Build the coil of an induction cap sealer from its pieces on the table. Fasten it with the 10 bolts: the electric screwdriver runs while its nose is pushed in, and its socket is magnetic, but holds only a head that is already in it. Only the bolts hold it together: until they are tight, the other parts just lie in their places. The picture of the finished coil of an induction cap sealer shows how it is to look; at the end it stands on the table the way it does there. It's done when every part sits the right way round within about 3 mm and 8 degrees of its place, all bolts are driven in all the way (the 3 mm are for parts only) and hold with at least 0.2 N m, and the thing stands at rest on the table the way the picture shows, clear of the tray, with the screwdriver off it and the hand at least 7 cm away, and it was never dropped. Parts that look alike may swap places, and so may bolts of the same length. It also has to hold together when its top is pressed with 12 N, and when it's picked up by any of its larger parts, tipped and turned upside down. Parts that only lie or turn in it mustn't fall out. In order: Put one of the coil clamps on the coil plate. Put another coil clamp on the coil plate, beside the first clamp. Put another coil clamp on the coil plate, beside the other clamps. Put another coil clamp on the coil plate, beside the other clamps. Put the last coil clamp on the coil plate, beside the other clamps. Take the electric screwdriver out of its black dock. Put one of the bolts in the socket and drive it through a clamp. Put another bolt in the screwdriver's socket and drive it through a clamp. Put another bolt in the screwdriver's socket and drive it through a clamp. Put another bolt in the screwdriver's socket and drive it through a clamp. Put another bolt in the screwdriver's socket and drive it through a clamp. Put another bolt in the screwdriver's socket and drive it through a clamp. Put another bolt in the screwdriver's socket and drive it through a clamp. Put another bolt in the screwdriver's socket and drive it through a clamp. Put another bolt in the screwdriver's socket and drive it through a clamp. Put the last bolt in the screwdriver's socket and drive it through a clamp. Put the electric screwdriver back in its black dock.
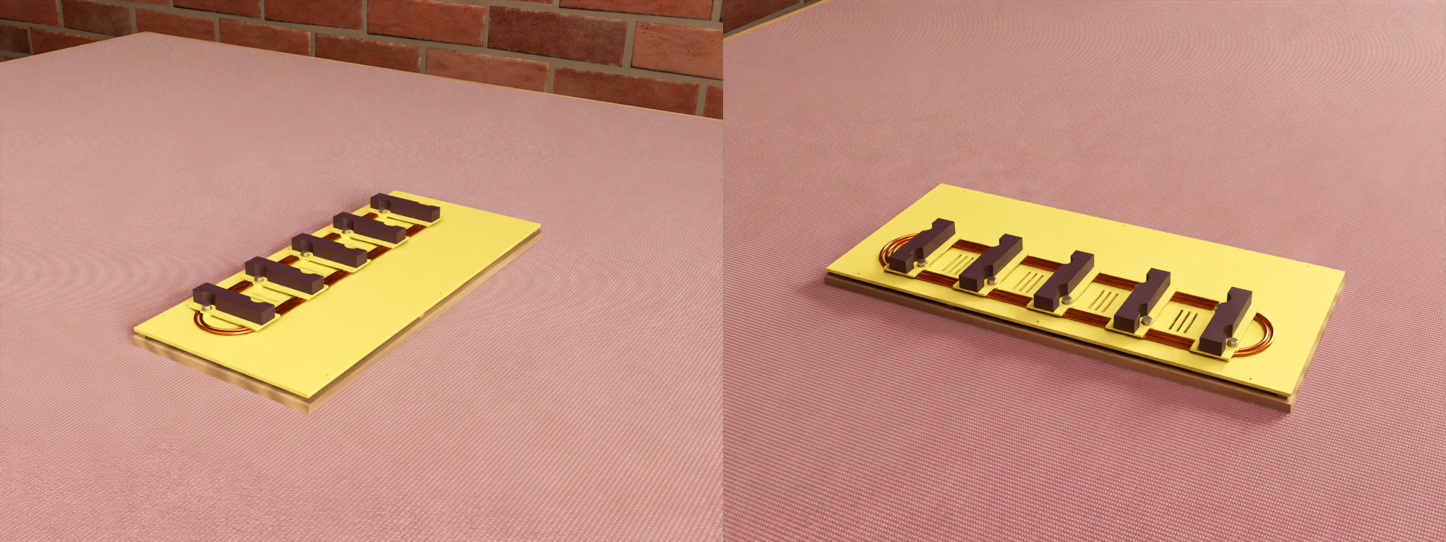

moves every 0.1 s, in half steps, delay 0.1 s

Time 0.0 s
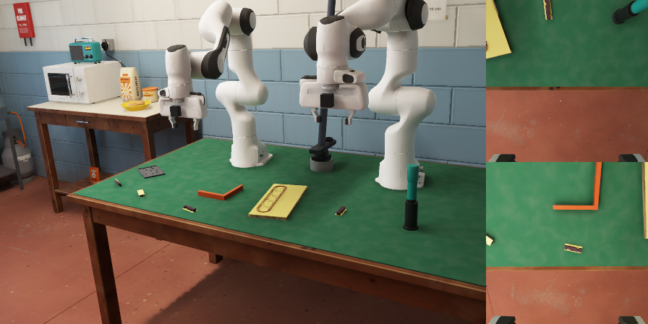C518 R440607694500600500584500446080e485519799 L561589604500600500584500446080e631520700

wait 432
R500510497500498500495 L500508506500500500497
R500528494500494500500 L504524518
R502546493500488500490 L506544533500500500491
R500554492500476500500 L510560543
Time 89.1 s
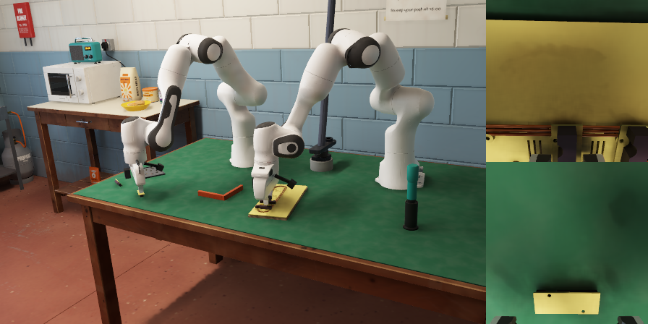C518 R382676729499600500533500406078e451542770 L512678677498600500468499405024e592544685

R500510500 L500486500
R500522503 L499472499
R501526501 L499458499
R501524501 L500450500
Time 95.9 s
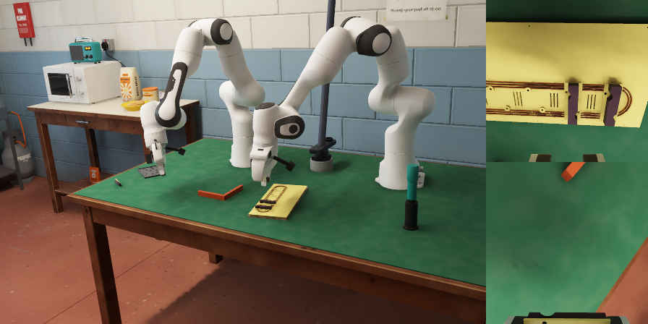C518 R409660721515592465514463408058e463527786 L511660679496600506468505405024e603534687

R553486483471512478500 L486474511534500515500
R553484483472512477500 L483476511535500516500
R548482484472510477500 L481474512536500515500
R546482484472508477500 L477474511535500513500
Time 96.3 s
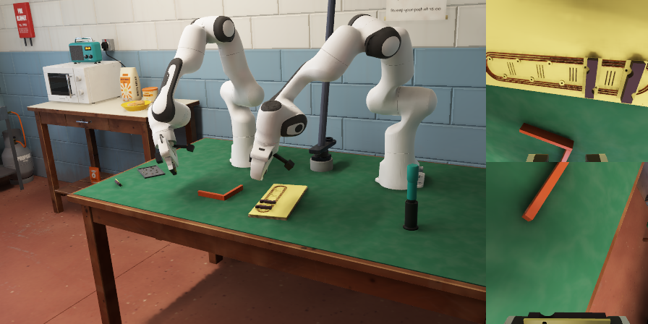C518 R420656717523580445498443418058e465525789 L508653682485594529466523409028e608535680

R546482484474508475500 L476476509535500513500
R548482484474508475500 L477478508535502516503
R551482484474508475500 L476478507535500516500
R550482485472508474500 L473478507536500515500
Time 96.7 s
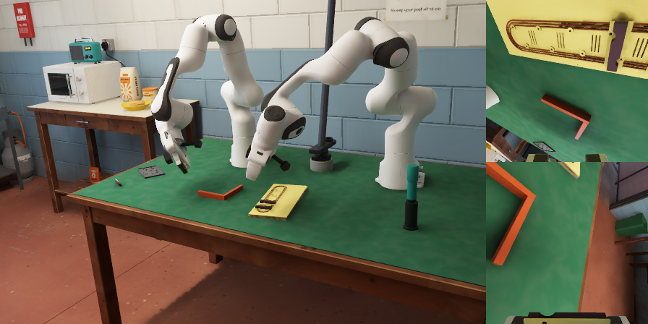C518 R430652714531563429482430431058e467524791 L503648684476582552462541417028e612540670

R548482487474506473500 L472480505536500515497
R547482488474506473500 L472482505534500515500
R547480488472504474500 L470482509534500515500
R547480488472504474500 L469482508536500515500
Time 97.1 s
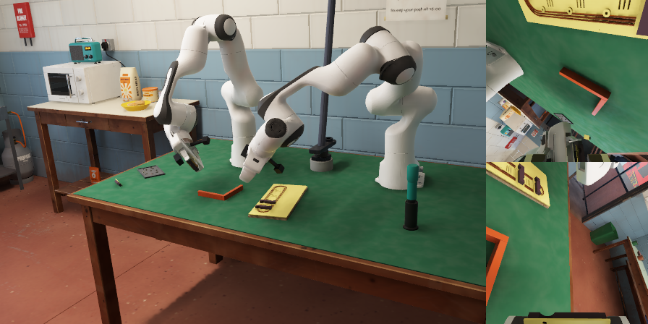C518 R441648711536542417465423446058e466524792 L497643686469563571456556430031e614550658

R550482488474502473500 L469482505536500515500
R550482488474502473500 L469480502534500515500
R548480490474502473500 L466478505534500515500
R550478488474500473500 L459480509534500515505
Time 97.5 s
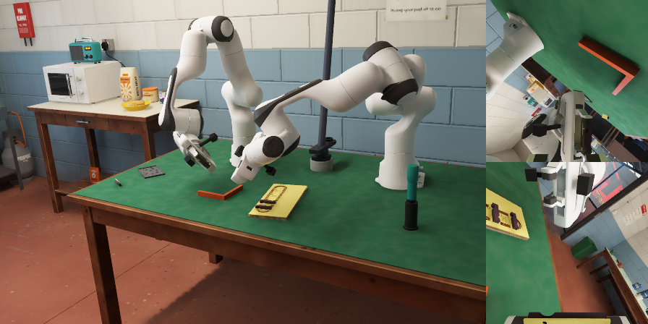C518 R453644708539515409447423465058e463526790 L490639688463537585448568448028e614563649

R555476486474498473500 L453482520528500512500
R565476481476498475500 L454488536517500506500
R570478480482498481500 L462496545506498503497
R561480483489500488500 L474502542
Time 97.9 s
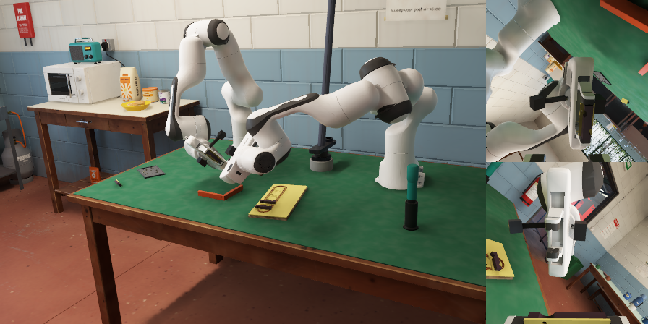C518 R465639705540491409433430478058e458529786 L480635692461517591442572462033e609575647

R541486488494500494500 L482504531
R519494493 L491504517
R504498499
hold
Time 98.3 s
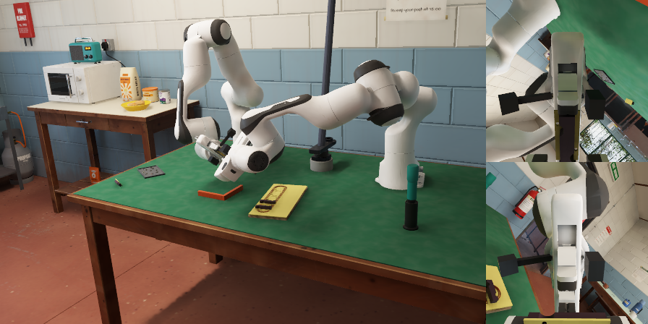C518 R475636702539484409429432481058e460530784 L476635699461516590442572462030e605577648

R500500500
hold
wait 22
L497500506
L493502515
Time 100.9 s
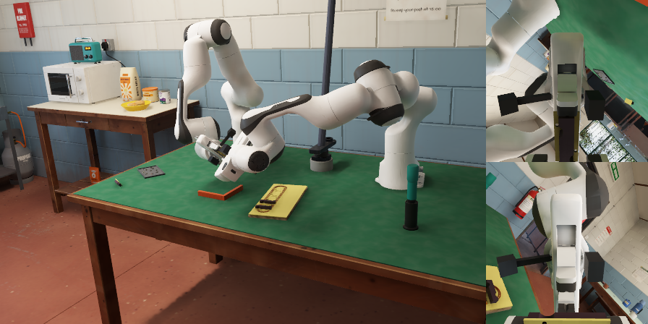C518 R474636702539484409429432481058e460529784 L476635699460517590442572461030e605577648

L491502522499502499500
L493502521
L494502514
hold
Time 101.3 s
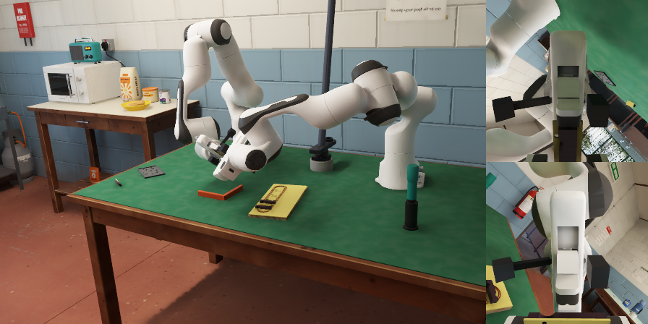C518 R474636702539484410429432481058e460529784 L475636702461517591442572462030e603577649

hold
L500500500500500500470
hold
hold
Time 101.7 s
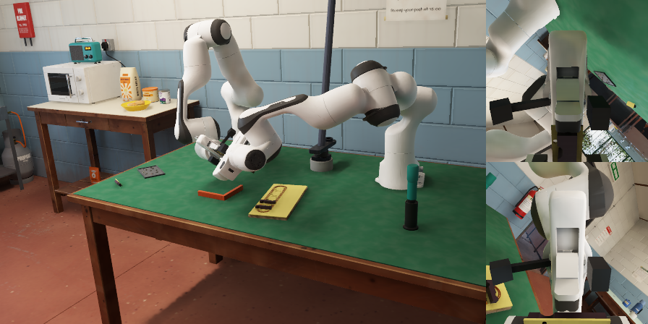C518 R474636702539484409429432481058e460529784 L474636703461517591442572461030e602577649

hold
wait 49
R500500500500500500522
hold
hold
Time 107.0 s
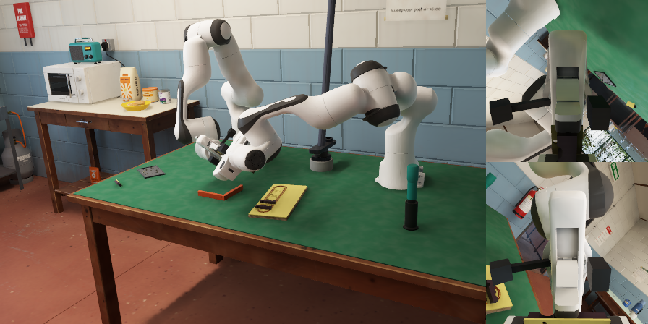C518 R474636702539484409429432481058e460529784 L474636703461517591442572461013e602577649

hold
R499500504
R490506521
R477510542
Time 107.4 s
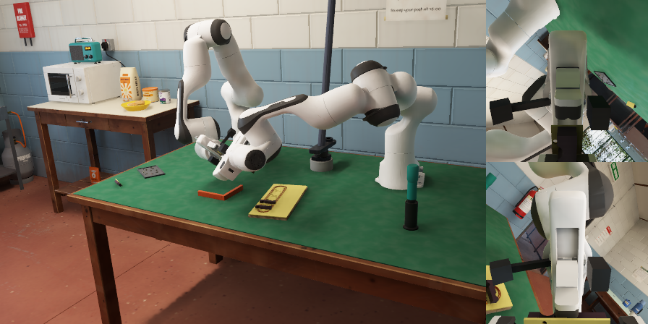C518 R474636702539484409429432481080e460529784 L474636703461517591442572462013e602577649

R461516566
R445516575
R429518565504500504500
R416518548510500513500 L504502499
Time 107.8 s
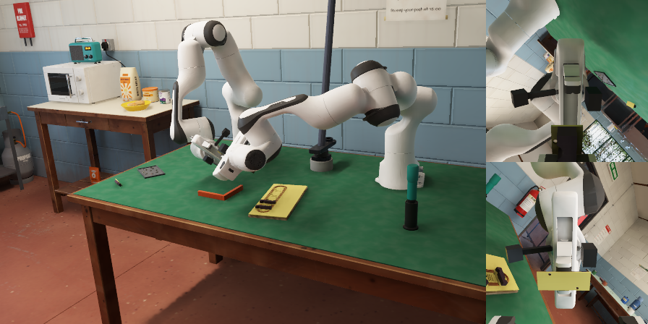C518 R466639715539484409429432481080e455530788 L474636703461517590443572461013e602577649

R412520535515500522500 L518514496496500499500
R415522529519500526500 L531526492487500496500
R427520525522500529500 L537530489478500491500
R434518524523498530500 L537528489471500487500
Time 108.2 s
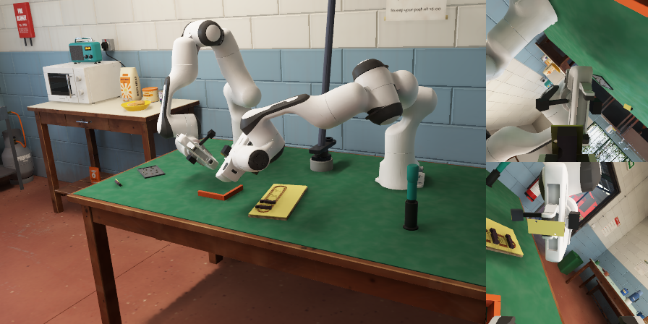C518 R449643724540499408438426474080e454529794 L478639702461522590444571458013e604575649

R440516524523498530500 L534526489466500485500
R439516523523498530500 L533524488465500484500
R440514521523496530500 L531524489465502484500
R440514521523494530500 L530524491465502484500
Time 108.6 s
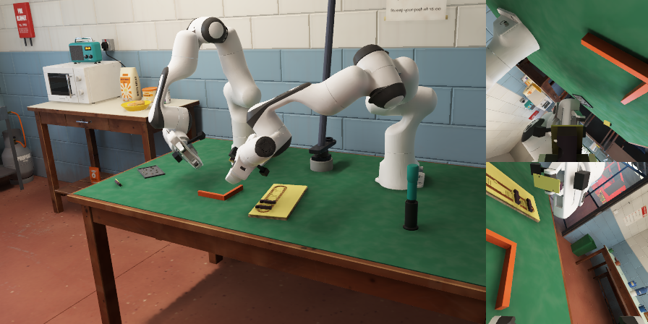C518 R437646729539520410454420462080e459526797 L485644700463542583450566444013e606562654

R439514520523494530500 L528524492465500484500
R436514520525494529500 L530522491465500484500
R436514520525492529500 L530522491465500484500
R439516520525490529500 L531524489466500485500
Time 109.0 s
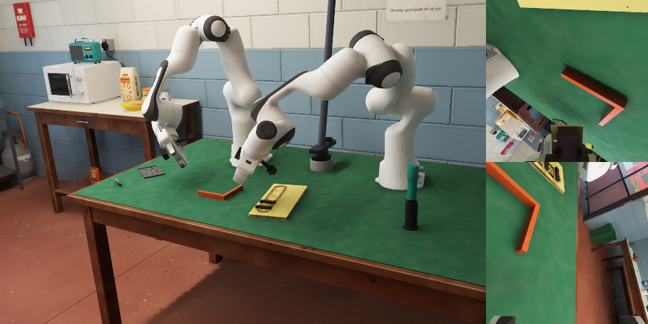C518 R424649733536543417473420447080e461524798 L491649698470566569457556429013e605550664

R439516523525490529500 L531524492466500485500
R439516529526490527500 L531524492465500484500
R437516530525488526500 L530522494465502484500
R437516527525488526500 L528522492464502485500
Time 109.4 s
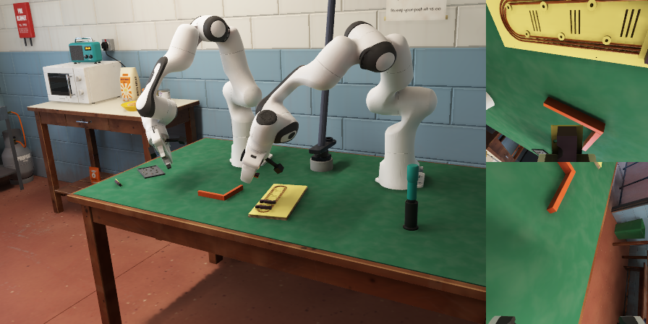C518 R410652739531564429494427432080e461525798 L498655695478583551463541417013e602541676

R437516521526488525500 L530520491464500485500
R436516520526486525500 L531518489465500484500
R436516523528484523500 L534520487465500484500
R436514526526484522500 L534526487466500485500
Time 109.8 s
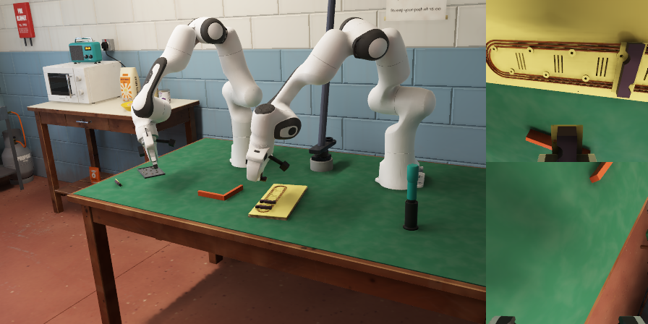C518 R395656745523582448515444419080e458527796 L506659693490596524467520408013e600536688

R437514521526484522500 L536534488469500488500
R439516523526484522500 L537544489475500488500
R440514521528484520500 L533552494485500493500
R436514526529484519500 L521556496
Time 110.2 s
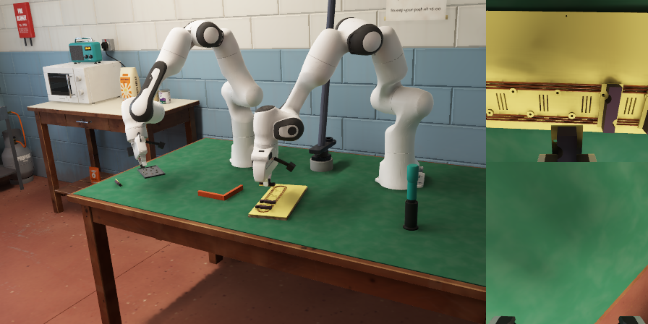C518 R382659750515593467533464413080e454530792 L513666690499600502468502405013e597535695

R430512526529482519500 L511550500
R423512530528484518500 L504538501
R413514534525486515500 L501520501
R410522534521488510500
